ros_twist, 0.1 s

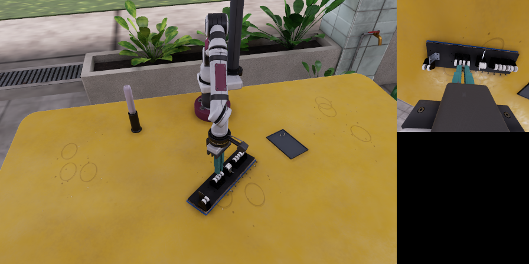R 434 -72 95, 0 2 -100, -66 75 1, 6. Camera 1053 -237 860, -73 11 -68, 18 98 -2

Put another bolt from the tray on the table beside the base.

twist: {linear: {x: -0.039, y: -0.178, z: -0.136}, angular: {x: 0.00, y: 0.00, z: 0.00}}
gripper: {position: 0.004}
